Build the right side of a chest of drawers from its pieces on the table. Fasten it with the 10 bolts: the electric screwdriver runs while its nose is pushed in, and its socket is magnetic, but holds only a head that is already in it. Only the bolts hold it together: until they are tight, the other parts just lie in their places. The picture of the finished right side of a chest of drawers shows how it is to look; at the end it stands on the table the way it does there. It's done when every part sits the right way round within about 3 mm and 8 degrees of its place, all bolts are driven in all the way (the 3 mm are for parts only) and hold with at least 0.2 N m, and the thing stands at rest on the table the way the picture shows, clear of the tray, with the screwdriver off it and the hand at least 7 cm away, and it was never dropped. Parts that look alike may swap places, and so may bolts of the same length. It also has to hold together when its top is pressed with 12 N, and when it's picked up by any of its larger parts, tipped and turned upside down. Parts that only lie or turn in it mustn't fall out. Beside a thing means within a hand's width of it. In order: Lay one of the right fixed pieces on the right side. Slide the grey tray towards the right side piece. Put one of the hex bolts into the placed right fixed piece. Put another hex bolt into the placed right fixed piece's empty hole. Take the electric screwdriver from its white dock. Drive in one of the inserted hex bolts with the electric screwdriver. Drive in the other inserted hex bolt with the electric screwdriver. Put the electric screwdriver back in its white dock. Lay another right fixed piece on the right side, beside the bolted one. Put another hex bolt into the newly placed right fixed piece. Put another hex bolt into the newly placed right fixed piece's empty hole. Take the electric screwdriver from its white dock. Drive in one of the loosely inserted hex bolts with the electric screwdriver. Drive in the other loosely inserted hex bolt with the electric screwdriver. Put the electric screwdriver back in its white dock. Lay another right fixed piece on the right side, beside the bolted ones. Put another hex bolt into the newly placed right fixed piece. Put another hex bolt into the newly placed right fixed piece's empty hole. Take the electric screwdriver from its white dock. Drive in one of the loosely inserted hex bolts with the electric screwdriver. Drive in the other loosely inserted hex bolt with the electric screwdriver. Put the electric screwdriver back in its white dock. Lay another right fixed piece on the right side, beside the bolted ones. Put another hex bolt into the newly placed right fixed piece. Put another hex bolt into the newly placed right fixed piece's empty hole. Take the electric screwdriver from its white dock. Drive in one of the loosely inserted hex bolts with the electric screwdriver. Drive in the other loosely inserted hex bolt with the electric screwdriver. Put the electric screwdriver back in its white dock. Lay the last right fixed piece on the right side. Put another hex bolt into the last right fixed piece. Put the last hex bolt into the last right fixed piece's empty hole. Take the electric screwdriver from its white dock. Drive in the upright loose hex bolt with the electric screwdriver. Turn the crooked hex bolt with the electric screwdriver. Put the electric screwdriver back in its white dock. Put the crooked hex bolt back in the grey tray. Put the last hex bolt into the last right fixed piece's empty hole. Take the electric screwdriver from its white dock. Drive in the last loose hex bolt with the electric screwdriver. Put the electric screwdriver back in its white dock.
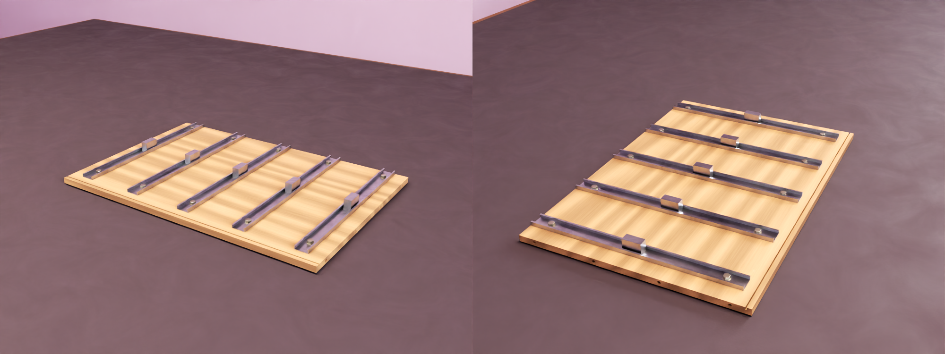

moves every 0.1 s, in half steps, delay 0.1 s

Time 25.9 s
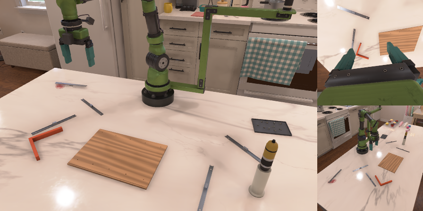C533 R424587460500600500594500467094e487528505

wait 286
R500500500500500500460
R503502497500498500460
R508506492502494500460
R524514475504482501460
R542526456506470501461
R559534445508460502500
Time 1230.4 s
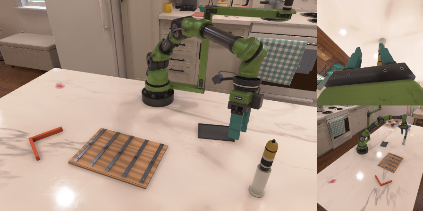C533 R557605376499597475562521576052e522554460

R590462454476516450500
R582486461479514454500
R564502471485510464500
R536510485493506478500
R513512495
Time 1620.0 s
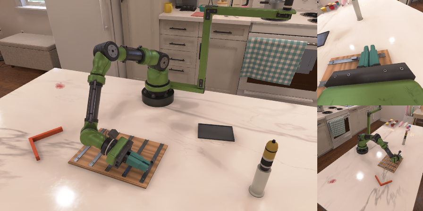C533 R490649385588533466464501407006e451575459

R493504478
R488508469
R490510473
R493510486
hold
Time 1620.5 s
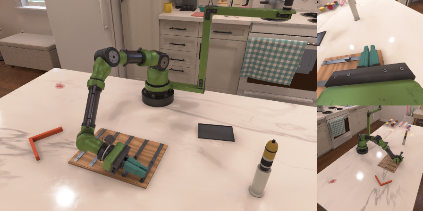C533 R488650380588533466464501407006e452580456

hold
R500500500
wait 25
R500502500
R500506500
R500510500
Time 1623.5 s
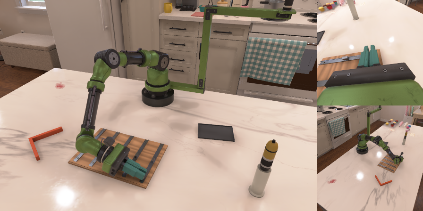C533 R488651379588533466464501407006e452581456

R500508500
R500506500
hold
R500504500
hold
hold
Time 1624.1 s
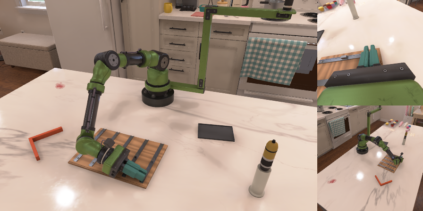C533 R488653379588533466464501407006e452582455

hold
hold
hold
hold
hold
hold
hold
hold
hold
hold
hold
hold
hold
hold
hold
hold
hold
hold
hold
hold
hold
hold
hold
R500504502
R501504504
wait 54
R502500500
hold
hold
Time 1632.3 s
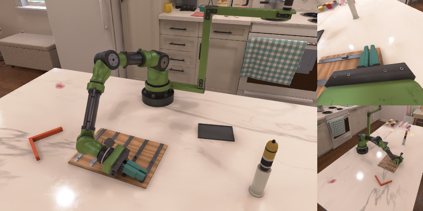C533 R488653380588533466464501407006e451582456

hold
hold
hold
hold
hold
hold
hold
hold
hold
hold
hold
hold
hold
hold
hold
hold
hold
hold
hold
hold
hold
hold
hold
hold
hold
hold
hold
R500502500
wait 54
R500500500500500500515
R500500500500500500504
hold
R502498502
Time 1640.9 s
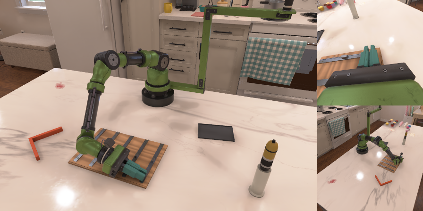C533 R488653380588533466464501407006e451582456

R500494502
R498488500
R500488500500500500513
R500490500
R500492500
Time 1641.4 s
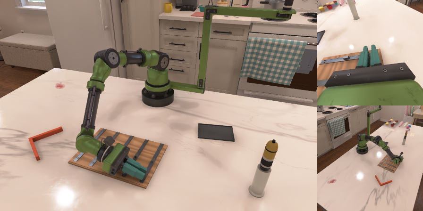C533 R488651380588533466464501407010e452581456

hold
R500498500
hold
hold
hold
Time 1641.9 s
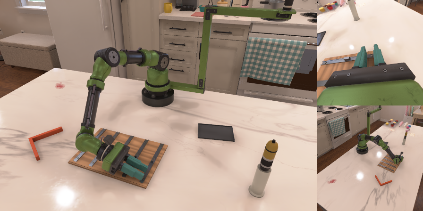C533 R488650380588533466464501407023e452580456

hold
hold
hold
hold
hold
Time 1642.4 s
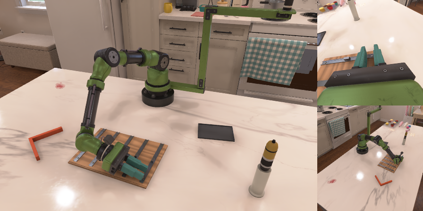C533 R488650380588533466464501407023e452580456

hold
hold
hold
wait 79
R502498498
R502494498500498502500
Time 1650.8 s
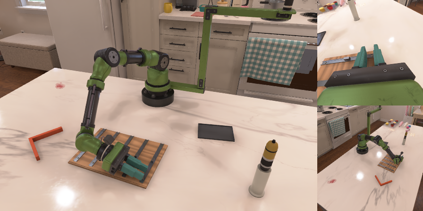C533 R488650380588533466464501407023e452580456

R511488496494494507529
R524478495488484516500
R543468493480474526500
R558462486472464535500
R569462484467458538500
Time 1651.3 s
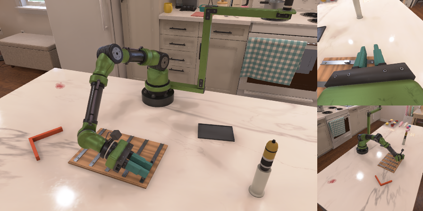C533 R493645379587541473475489404030e456575455

R571462483465456537500
R569462482463454537500
R569460484461452537500
R570458487461454537500
R570458487462454535500
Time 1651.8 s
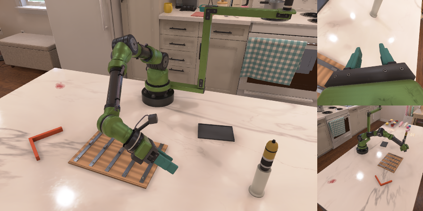C533 R512635374576564490525457413052e472567451

R572458487460452532500
R572458489460452532500
R572458489458452532500
R572458487459452530500
R574456488459452528500
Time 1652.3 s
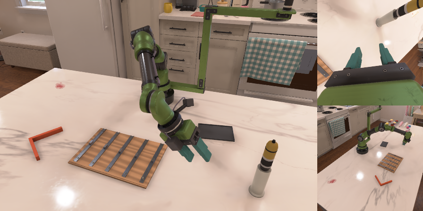C533 R531623371556582492572447455052e488560451

R578456489459452528500
R578450489458454525500
R576440488459456526500
R576434490460456524500
R575436492460458522500
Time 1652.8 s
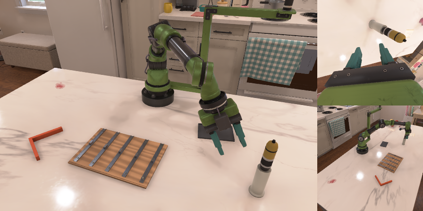C533 R552610368540589480592462511052e503556453

R575448492460458522500
R577464494458458524500
R570482497462460522500
R558496498469468518500
R541506499479478512500
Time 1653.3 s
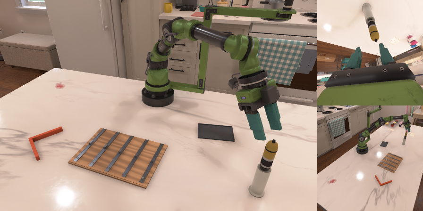C533 R572598366532586461583494556052e516555456

R522510501489488506500
hold
R502502500
R500500500
hold
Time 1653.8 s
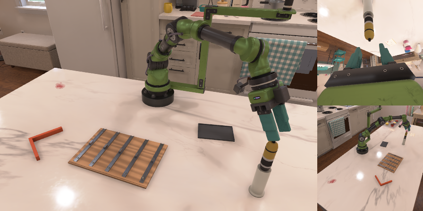C533 R578599366532584456576505564052e518555457

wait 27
R500502500
R500514500502500502500
R502528500507500504500
R504552501513500507500
R503574503518500510500
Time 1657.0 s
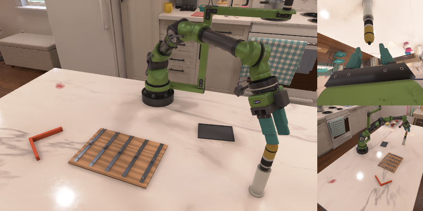C533 R578603366530586459576504565052e519556456

R502584502522500513500
R500580502522500513500
R500558502515500507500
R500532500507500504500
R500512498
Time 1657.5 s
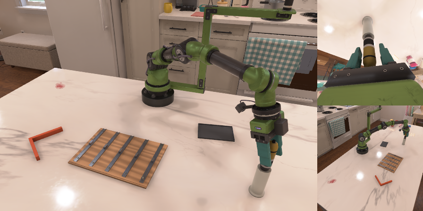C533 R578622367522594474576500565052e526571449

R500504500
hold
R500500500500500500460
R500500500500500500460
R500500500500500500460
hold
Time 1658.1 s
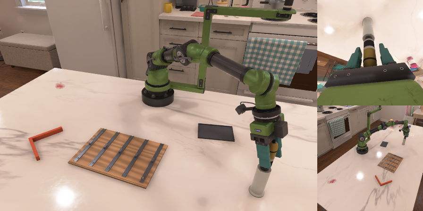C533 R578623367521594474576500565052e527572449

R500500500500500500460
R500500500500500500466
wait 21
R500498500
R500494500
R498482502498500498500
R497460503497500497500
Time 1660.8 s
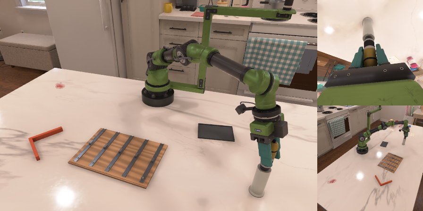C533 R578623367521594474576500565035e527572449

R496436507495500497500
R494418511491500494500
R487408512489500494500
R481408510489502494500
R470422508491508494500
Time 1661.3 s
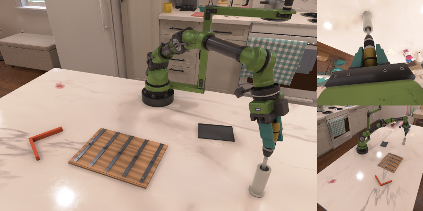C533 R577606369526591468576501565035e522561454

R444450502495516497500e458456524
R421482497500522500500
R407510494504526501500
R398524490504530501500
R395526491504532501500
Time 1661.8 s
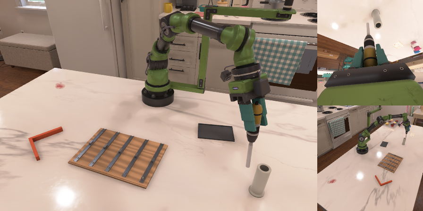C533 R560596369522590461585501552035e512550460

R393522495506532501500
R392520499506532501500
R391522501506534501500
R390522505506534501500
R390520508504534501500
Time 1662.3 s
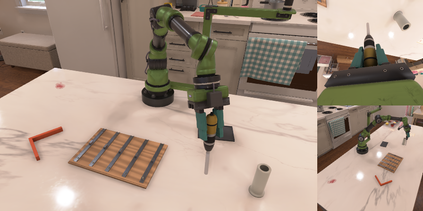C533 R531602368509592461597500524035e502544464

R389518510504532501500
R389518510504532499500
R391518513504534499500
R397522514504534501500
R407526514504530501500
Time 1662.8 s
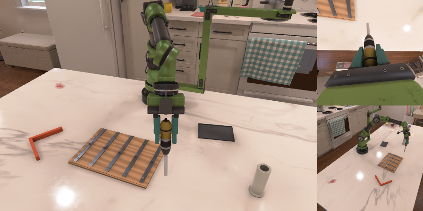C533 R501608370498593463600499492035e495542468

R426530512504524499500
R453534510502516498500
R474530505500508500500
R489520502
R498508500
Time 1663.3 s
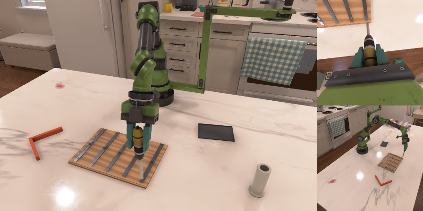C533 R484616373491594467596499473035e492542468

R502502500
R502500500
hold
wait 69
R501502504502502500500
R502506509502504500500
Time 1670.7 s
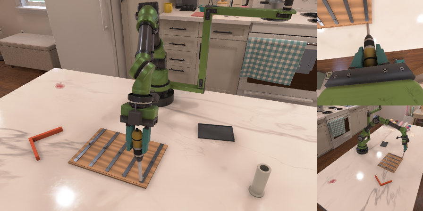C533 R484618373491594467596499473035e491543467

R503510513502504500500
R505508515502504500500
R505506515
R504504511
hold
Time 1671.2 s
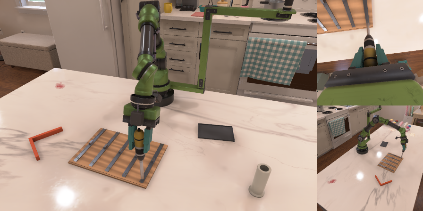C533 R485620377490594469595500470035e493542469

hold
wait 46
R502498502
hold
hold
hold
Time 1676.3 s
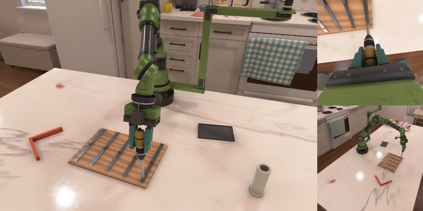C533 R485620377490594469595500470035e493541469

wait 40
R500500502
R500504502
R500504500
R502504500
R502502500
hold
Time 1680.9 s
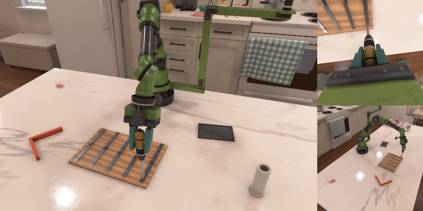C533 R485621378490594469595500470035e493541469

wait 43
R500502500
R500506500
R500510500
R500514500
hold
R500510500
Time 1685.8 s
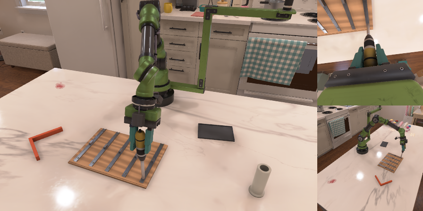C533 R485622378490594469595500470035e493541469

R500510500
hold
R500510500
hold
R500510500
